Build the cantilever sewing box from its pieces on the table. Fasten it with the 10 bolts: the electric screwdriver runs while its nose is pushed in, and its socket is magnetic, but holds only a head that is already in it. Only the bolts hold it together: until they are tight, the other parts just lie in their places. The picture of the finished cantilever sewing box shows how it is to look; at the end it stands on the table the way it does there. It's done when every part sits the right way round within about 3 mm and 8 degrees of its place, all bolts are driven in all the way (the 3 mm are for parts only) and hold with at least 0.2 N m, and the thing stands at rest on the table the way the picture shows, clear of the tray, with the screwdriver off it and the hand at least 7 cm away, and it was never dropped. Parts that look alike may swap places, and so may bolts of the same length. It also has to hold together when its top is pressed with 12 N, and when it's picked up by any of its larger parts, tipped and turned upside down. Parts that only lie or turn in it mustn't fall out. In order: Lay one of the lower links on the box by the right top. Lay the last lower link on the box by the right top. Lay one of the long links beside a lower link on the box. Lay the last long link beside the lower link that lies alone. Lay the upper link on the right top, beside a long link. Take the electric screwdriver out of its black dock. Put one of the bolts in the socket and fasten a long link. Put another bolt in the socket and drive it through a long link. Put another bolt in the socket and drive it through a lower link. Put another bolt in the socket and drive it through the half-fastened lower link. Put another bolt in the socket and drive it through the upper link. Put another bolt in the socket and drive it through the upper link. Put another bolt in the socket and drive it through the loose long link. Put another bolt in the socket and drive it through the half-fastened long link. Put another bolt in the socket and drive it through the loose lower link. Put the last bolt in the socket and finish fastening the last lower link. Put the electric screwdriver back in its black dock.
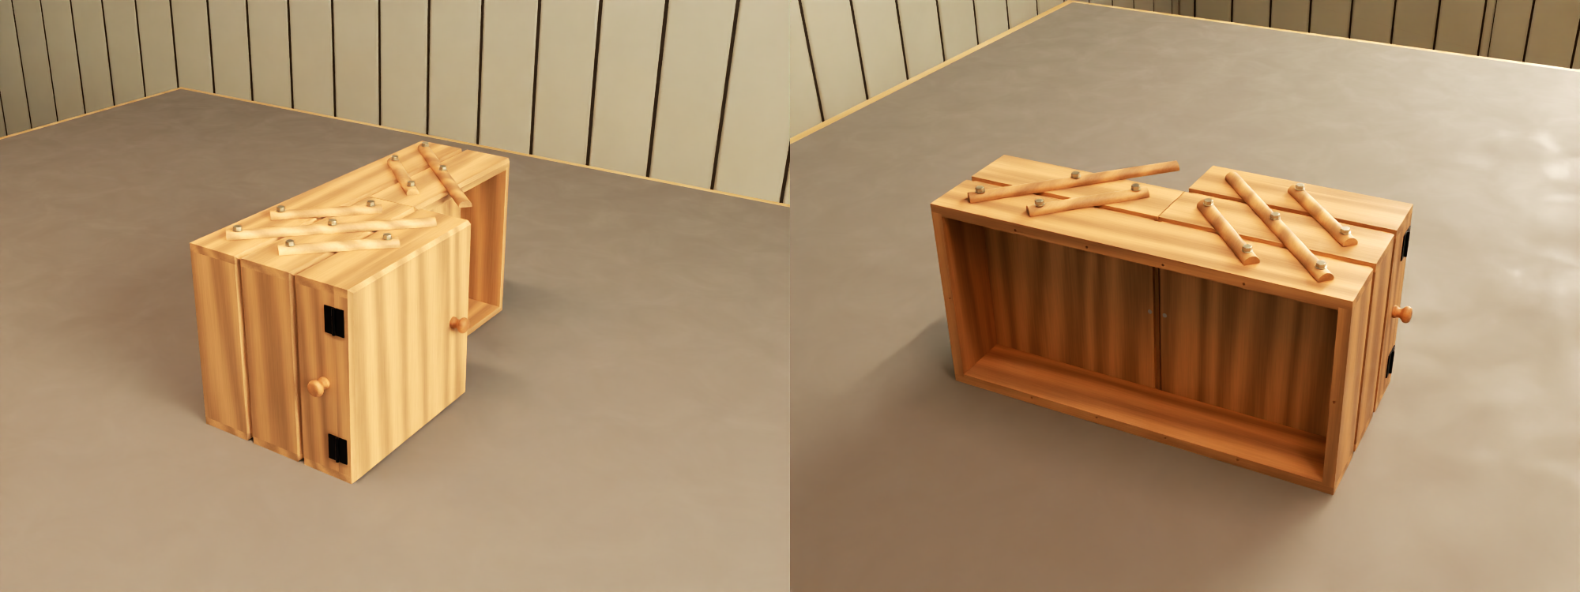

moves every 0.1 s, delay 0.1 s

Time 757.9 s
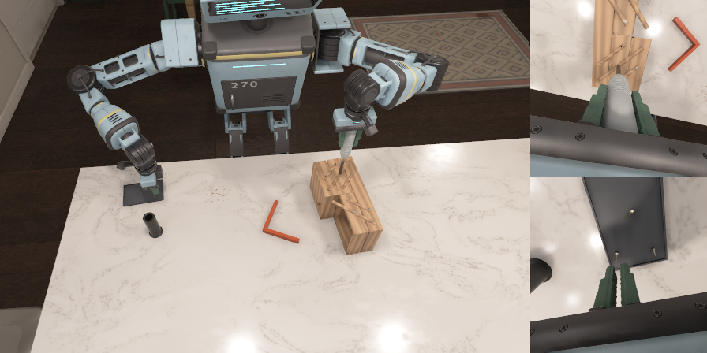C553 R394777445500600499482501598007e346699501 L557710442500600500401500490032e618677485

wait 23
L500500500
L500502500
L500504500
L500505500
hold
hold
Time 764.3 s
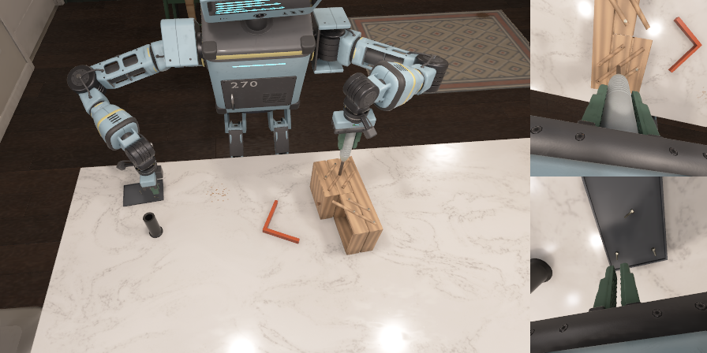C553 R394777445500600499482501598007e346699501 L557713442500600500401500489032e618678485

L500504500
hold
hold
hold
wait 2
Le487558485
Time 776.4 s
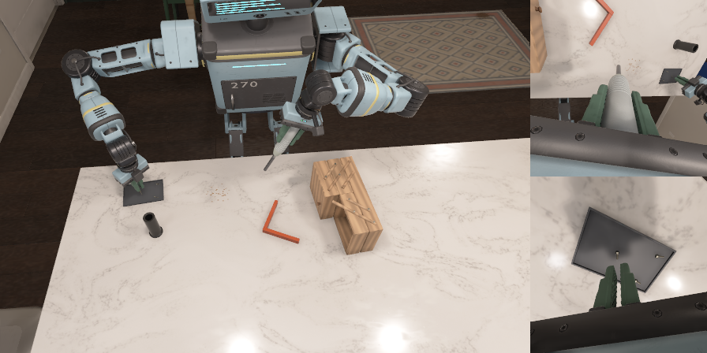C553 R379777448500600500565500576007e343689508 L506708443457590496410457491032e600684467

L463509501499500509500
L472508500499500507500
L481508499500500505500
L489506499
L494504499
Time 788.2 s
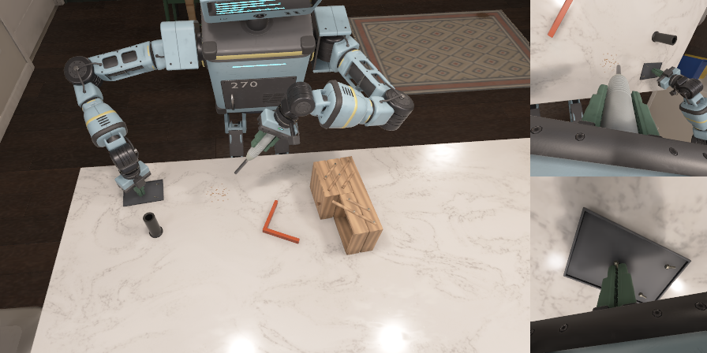C553 R378785448500600500565500576002e343693507 L489714443446584495416446492032e590692461

R505484497500493499500
R510486494500486497500
R516488491500478496500
R522490488499471495500
R526492487498465494500
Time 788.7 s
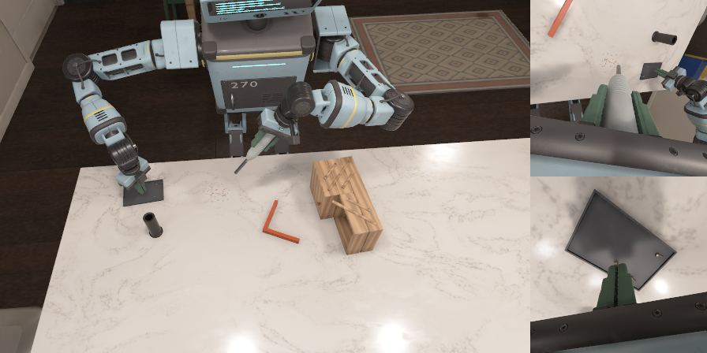C553 R382777446503600500548499588002e343692506 L489714443446584495416446492032e590692461

R528493485497461494500e505511485
R529494484496460493500
R530493482495459493500
R530493482494459493500
R529492481493460493500
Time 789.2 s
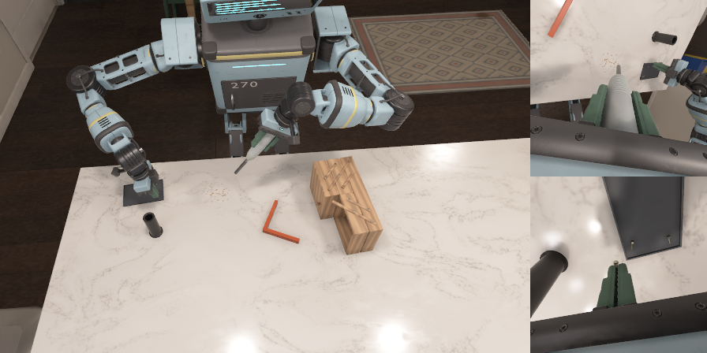C553 R398773438515599501478503598002e347699498 L489714443446584495416446492032e590692461

R529491481492460492500
R528490482490460492500
R528492484489460493500
R529492486488460493500e511507482
R529492489488461493500
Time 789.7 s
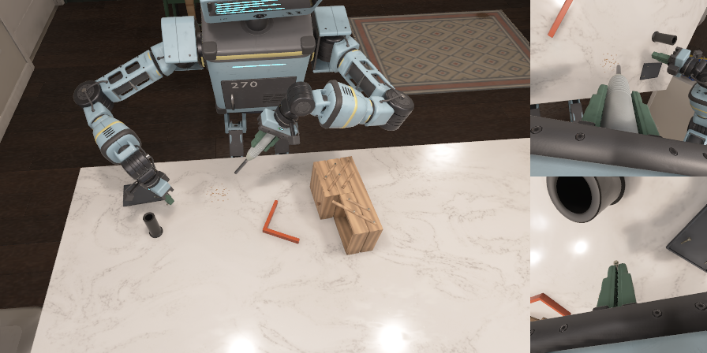C553 R414769428527596501419523554002e352707488 L489714443446584495416446492032e590692461

R529491495487461492500
R530491502486461492500
R530491508485462492500
R530492513484463492500
R532493516483462492500
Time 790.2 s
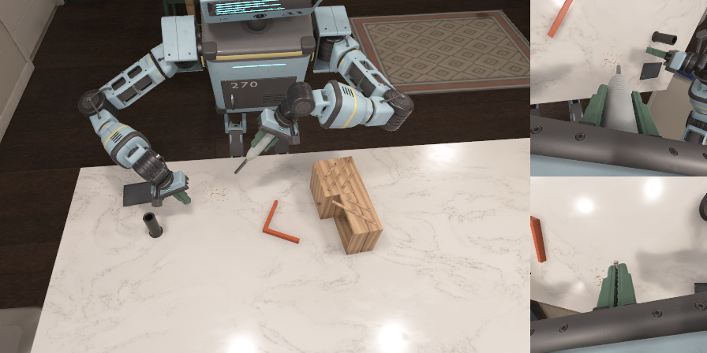C553 R430764426539592502410539480002e357710482 L489714443446584495416446492032e590692461

R532492516482463492500
R531491515481464491500
R530490515480464491500
R530490515480465492500
R530490514480466492500e506504494
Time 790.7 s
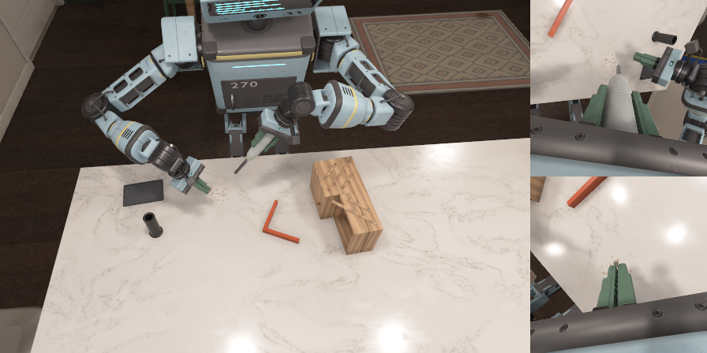C553 R447760435551586503454530417002e358713481 L489714443446584495416446492032e590692461

R528490513482470493500
R525489511484476494500
R520490508488483495500
R516491504493489497500
R510494502496494499500
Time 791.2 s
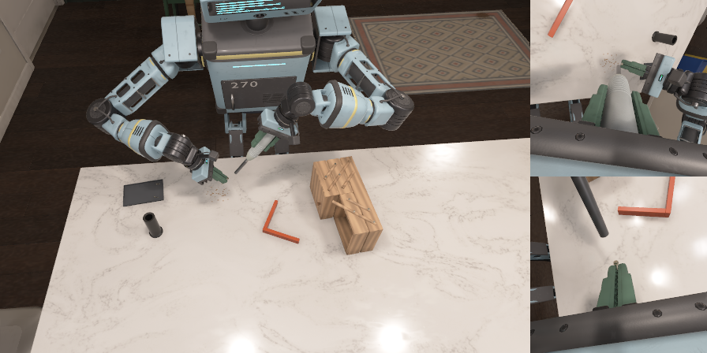C553 R461754441559580504503503400002e362715478 L489714443446584495416446492032e590692461

R506496500
hold
hold
hold
hold
hold
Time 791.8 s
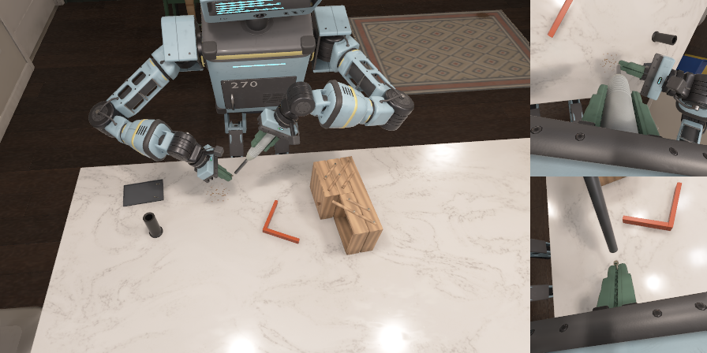C553 R464752441560580505508499400002e364716476 L489714443446584495416446492032e590692461

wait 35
R500499501
R502499500
R503498500
R504497500
R504495500
R504494500
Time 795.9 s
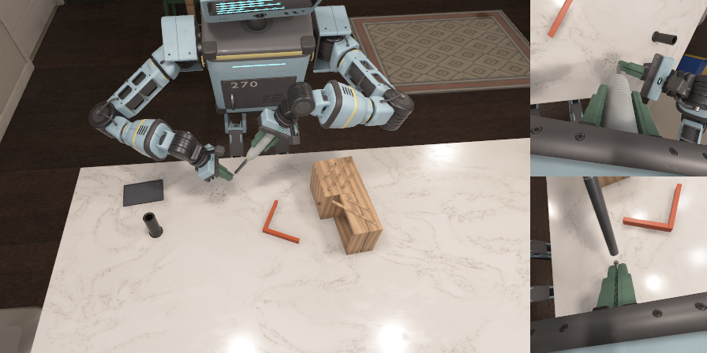C553 R465751441560580505508499400002e365716475 L489714443446584495416446492032e590692461

R503494500
R502495500
R502496500
R502496500
R502496499
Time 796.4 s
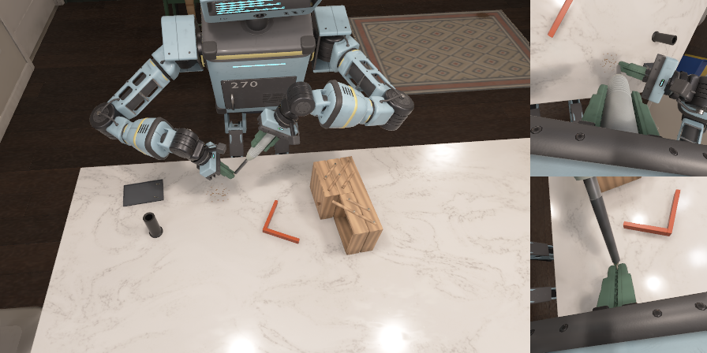C553 R467748441560580505508499400002e366716474 L489714443446584495416446492032e590692461

L500500500
R501497499
R501497500500500496500
R501498500501500492500
R502498500501500488500
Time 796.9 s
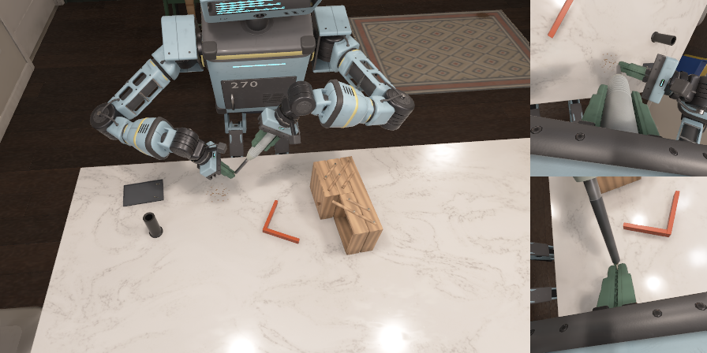C553 R467748441561579505509499400002e366716473 L489713443446584495417445492032e590692461

R503497500501500487500
R504495500501500490500
R505494500
R505494500500500498500
hold
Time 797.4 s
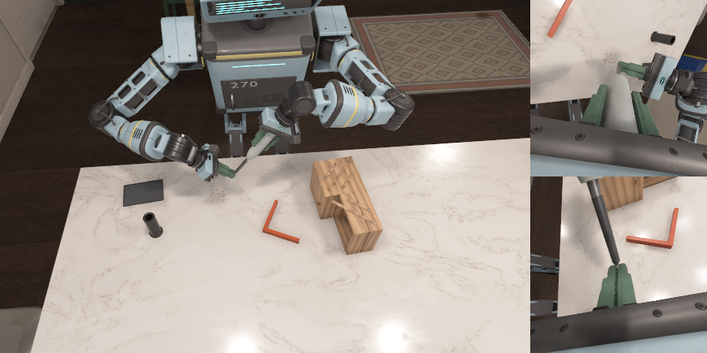C553 R468747441572569506509500400002e363718478 L489713443446584495417445492032e591692461

R502498500
R501500500
R499501500
R498502500
hold
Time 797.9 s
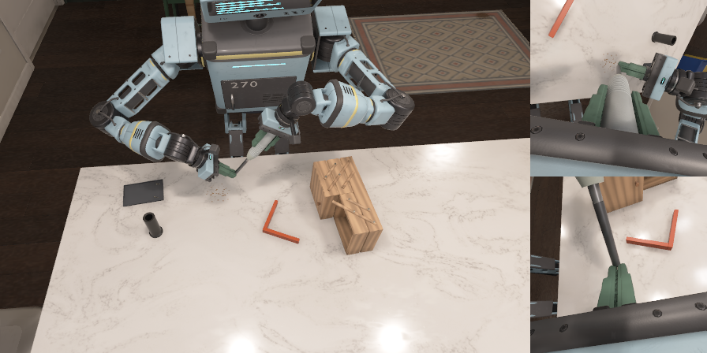C553 R468747441573569506509500400001e363718478 L489713443446584495416446492032e590692461

hold
R500500500
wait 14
L500499500500501500500
hold
hold
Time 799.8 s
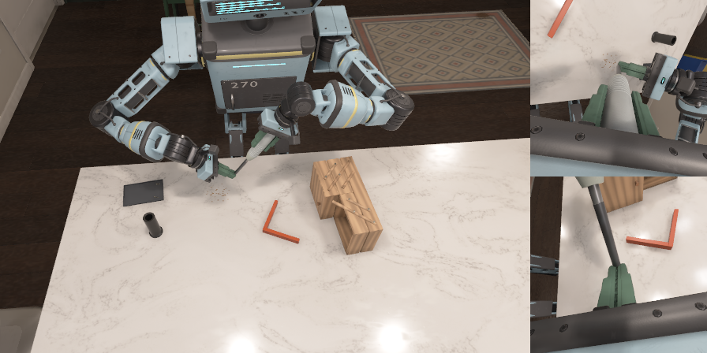C553 R468747441573568506509500400001e363718479 L489714443446584495416446492032e590692461

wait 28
L501499501
R501500499500500500514
R501499499500500500508 L501500500
L501499500501500500500
hold
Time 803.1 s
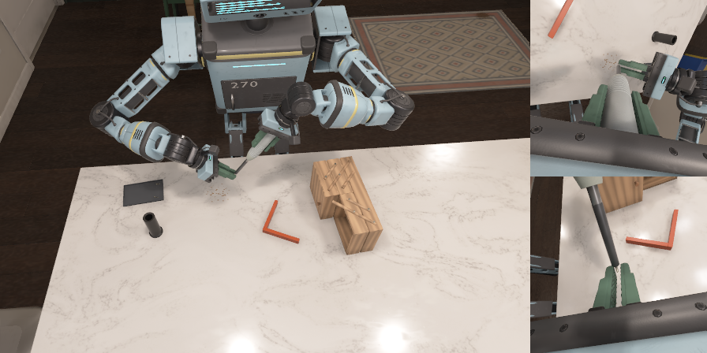C553 R468747441573568506509500400008e363718478 L489714443446584495416446492032e590692461

hold
R499501500
R499502500 L501497500
R496504501501501500500 L504495500
R493507502502502501500 L509494501
R489510502505505503500 L516492503500500499500
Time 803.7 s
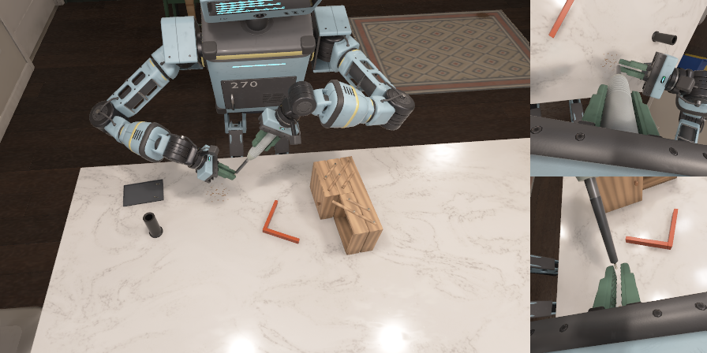C553 R467748441573568506508500400008e363718479 L490713443446584495416446492032e591692462

R484512502508510505500 L524491505500500497500
R478512504513516507500 L533492507500500496500
R473512508518521509500 L541493507500500495500
R469512510521525511500 L547493507500500494500
R468511510522528513500 L550494506501500494500e531491526
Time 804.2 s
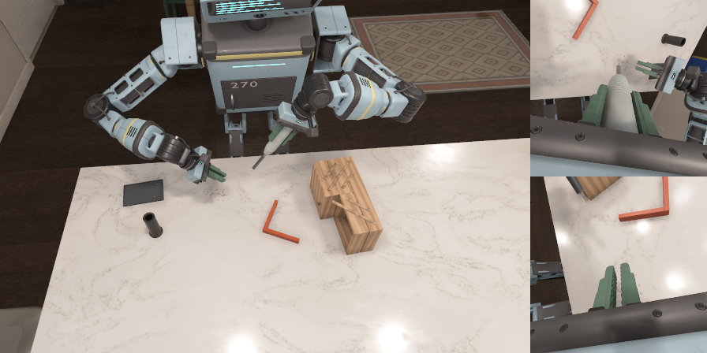C553 R457754443567574504483520403008e357714485 L505709446451587495413451492032e601689468

R467511510522530513500e487482512 L550496506501500494500
R467511510521532513500 L549497508500500494500
R466510509519533512500 L548496509500500494500
R464511509518533512500 L550495509501500493500
R463511509517534513500 L552494507501500493500
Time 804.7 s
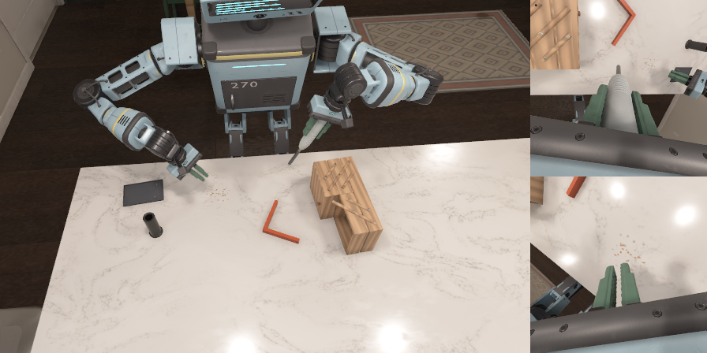C553 R439760448550587502430542442008e350705493 L532707450461592496408461492032e617686484

R463512509516536513500 L552494505501500494500e520493534
R465512510514536512500 L552495506501500494500
R466511510511536512500 L552496508500500493500
R466512510510537512500 L548498508500500494500
R466512509509537512500 L541499506501500495500
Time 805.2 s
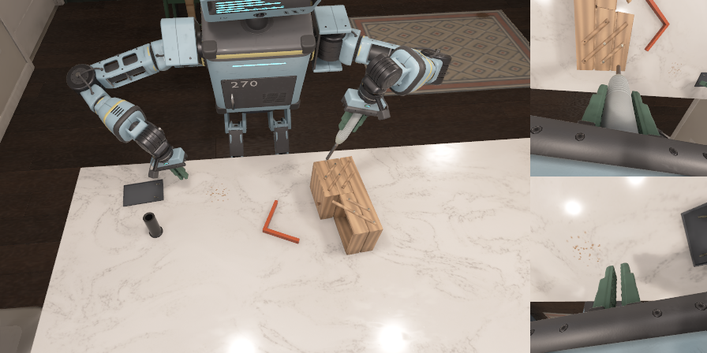C553 R419767453530595501405530511008e345697501 L560705454472596497404472491032e627683502

R465512509508538512500 L531501504501500496500
R465510509506538512505 L520502503500500497500
R467510509504535511500 L511502502
R470511509502532510500 L504501501500500499500
R477511507501526507497 L501501500
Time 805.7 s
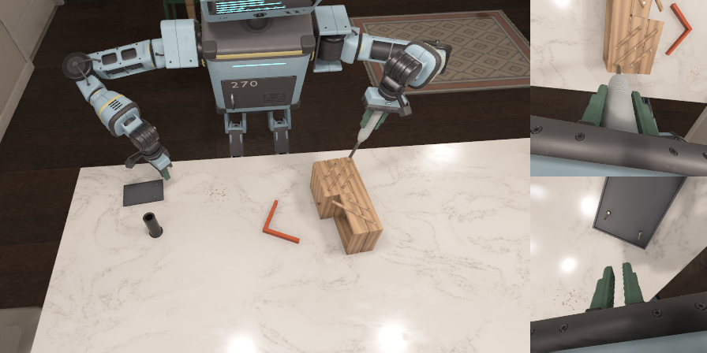C553 R401772458509600500432506573013e343690507 L574706456478598497403478491032e631683512

R483509505501520505500 L500500500
R491507503501512504500
R496505502500505502500
hold
hold
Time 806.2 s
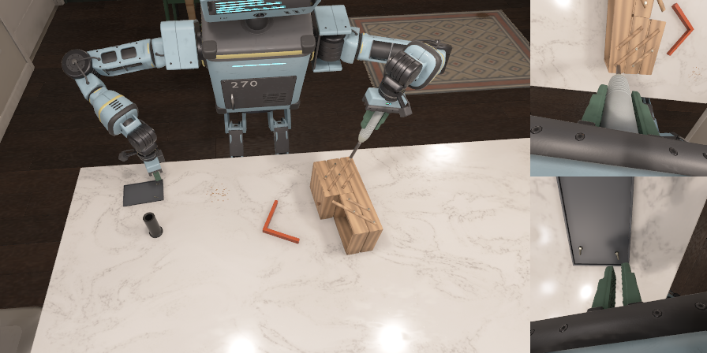C553 R393777461500600499458500591010e343689509 L575706456479598498403479491032e631683512

hold
hold
hold
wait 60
R500502500 L500500500
R499505499 L500501501
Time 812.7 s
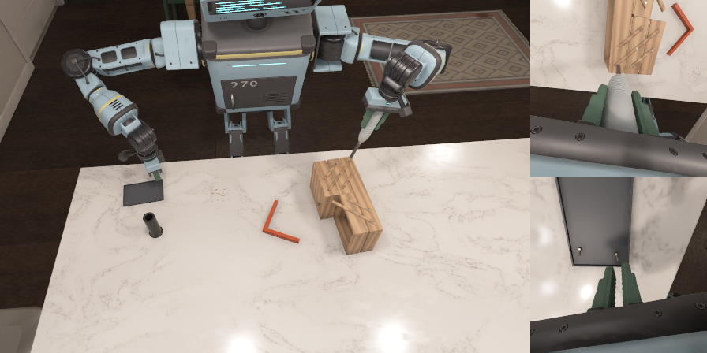C553 R393777461500600499458501591010e343689509 L575706456479598498403479491032e631683512

R497509498 L500503501
R495511498 L500504501
R496513498 L499505501
R496514497 L499504500
R497512498 L500503500
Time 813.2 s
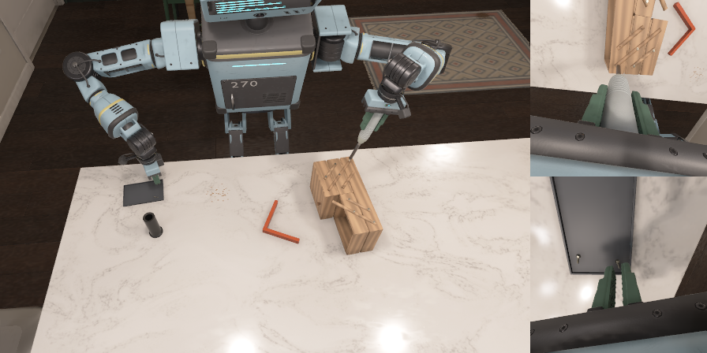C553 R391782460500600499458501591010e343691508 L575708457479598498403479491032e631684513

R498509499 L500502500
R500506500 L501502500
R500503500 L501502500
hold
R499501500500500501497 L499500499500500499500
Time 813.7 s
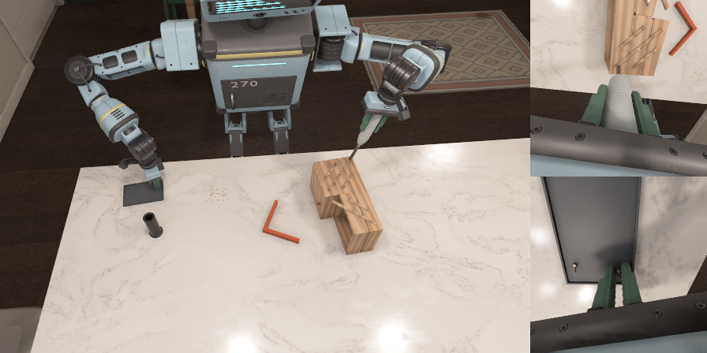C553 R391786459500600499458501591010e343694507 L575710457479598498403478491032e631684514

L497499499500500497500
L494498499500500494500
L491498499500500493500
L490499499500500493500e494497482
L490499499500500493500
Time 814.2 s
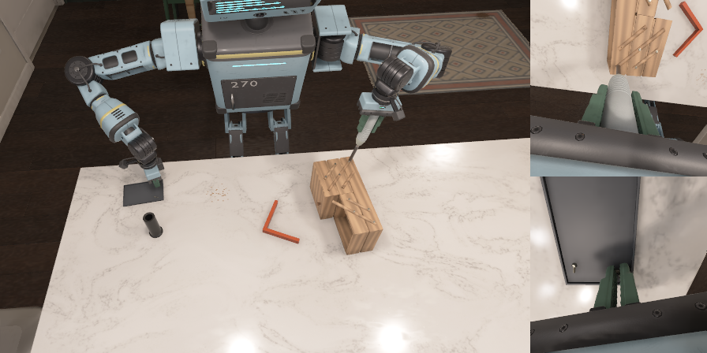C553 R390786460499600500458500591007e343694507 L572710456485599498401485491032e630684509

L491497498500500493500
L492497498500500493500
L492498499500500494500e493493485
L494499500500500496500
R500501500 L496500500500500498500e498494496
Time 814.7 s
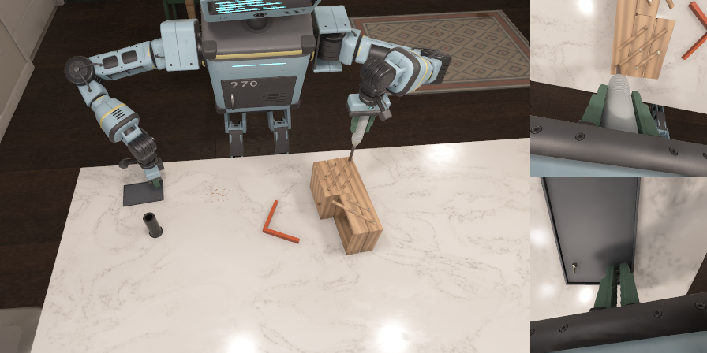C553 R390786460499600500458500591007e343694507 L568709456498600499400498491032e626682499

hold
hold
hold
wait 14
L499501500
L499503500
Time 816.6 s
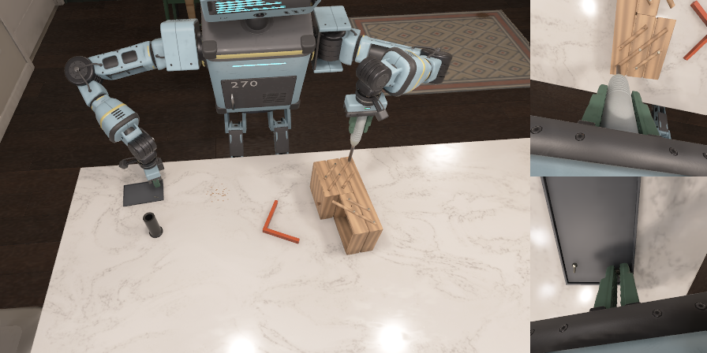C553 R390786460499600499458500591007e343694507 L567710456499600500400499491032e626681498

L500504500
L500504500
hold
hold
L500503500
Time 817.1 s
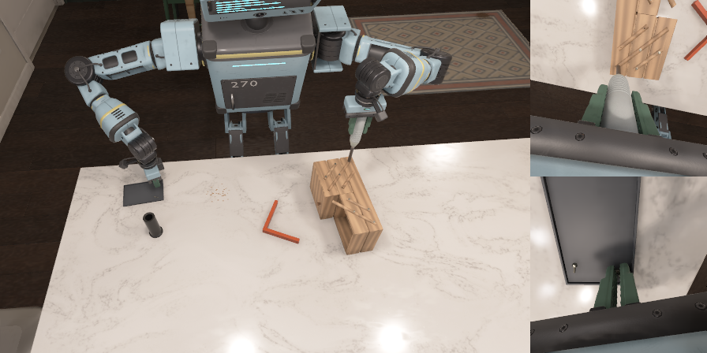C553 R390786460499600499458500591007e343694507 L566711456500600500400500491032e626681499

hold
L500503499
L500503499
hold
L500504500
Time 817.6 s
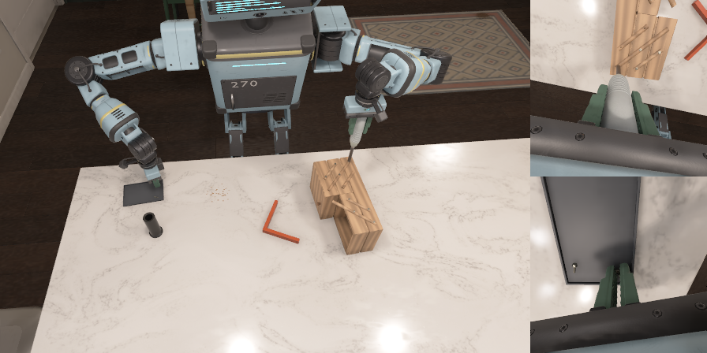C553 R390786460499600499458500591007e343694507 L566711456500600500400500491032e626682498

hold
hold
hold
hold
hold
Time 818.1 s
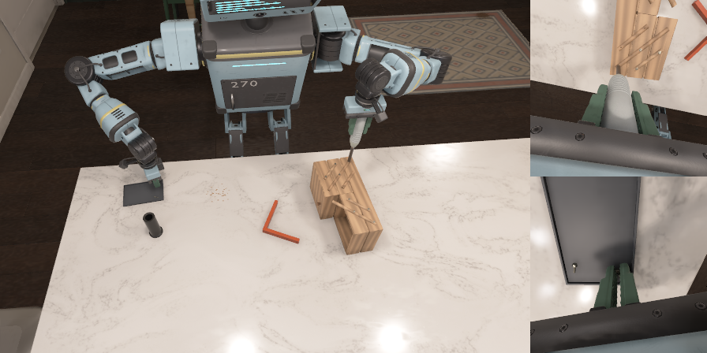C553 R390786460499600499458500591007e343694507 L567711456500600500400500491032e626682499

hold
L500504500
hold
hold
hold
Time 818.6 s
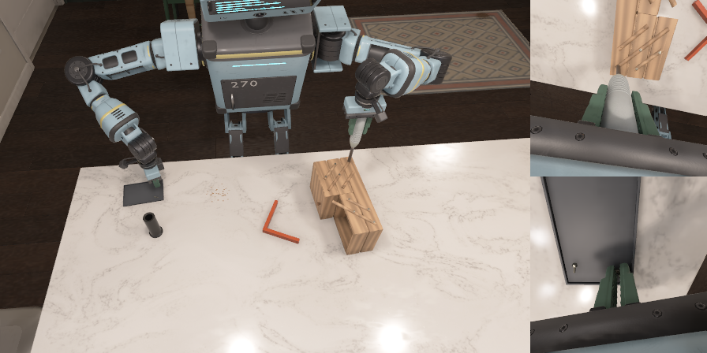C553 R390786460499600499458500591007e343694507 L566712456500600500400500491032e626682499

hold
L500504499
hold
hold
hold
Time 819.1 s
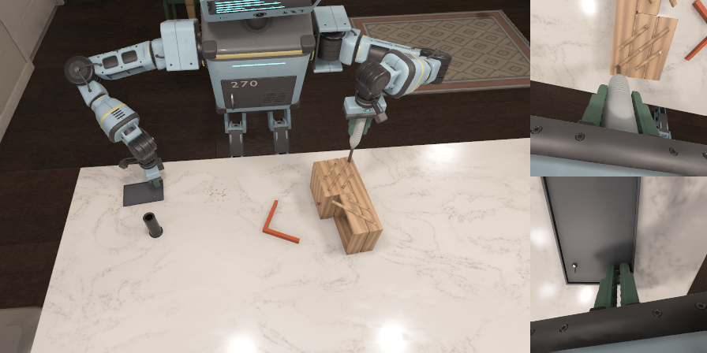C553 R390786460499600499458500591007e343694507 L567712456499600500400499491032e626682499

hold
L500504500
hold
hold
hold
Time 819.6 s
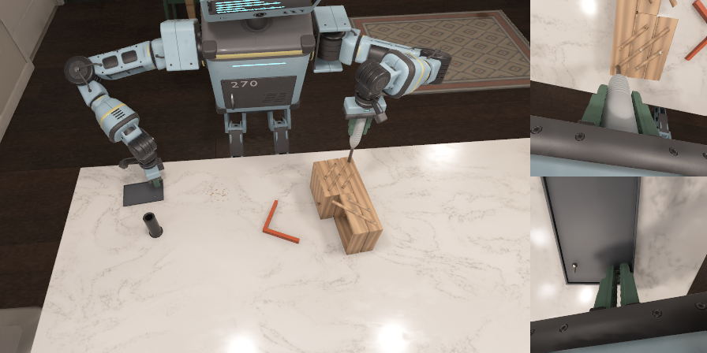C553 R390786460499600499458500591007e343694507 L567712456499600500400499491032e626682499

hold
hold
L500504499
hold
hold
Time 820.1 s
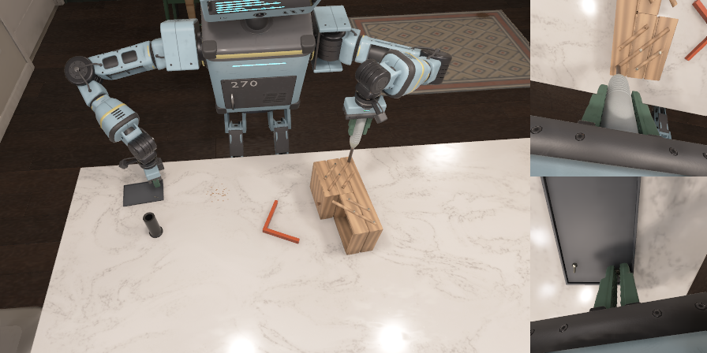C553 R390786460499600499458500591007e343694507 L567712456499600500400499491032e626682499

L499504500
hold
hold
hold
hold
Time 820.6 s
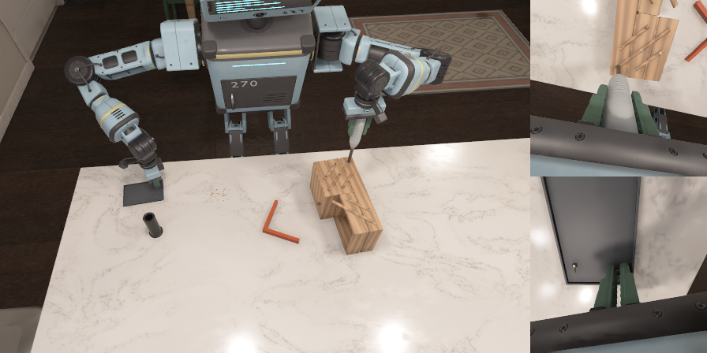C553 R390786460499600499458500591007e343694507 L566712456500600500400500490032e626682499

L500504500
hold
hold
hold
hold
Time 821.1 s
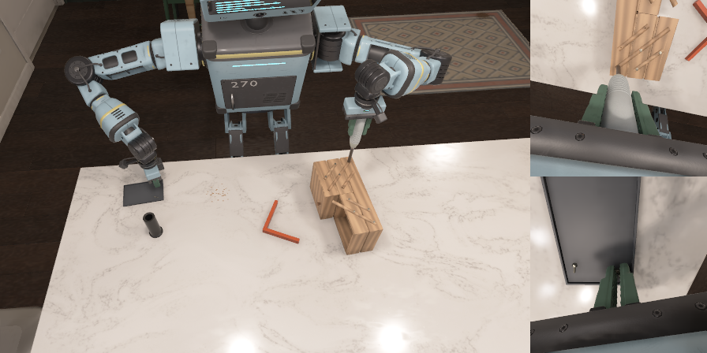C553 R390786460499600499458500591007e343694507 L566713456500600500400500491032e626682499

Le491542486
hold
hold
hold
hold
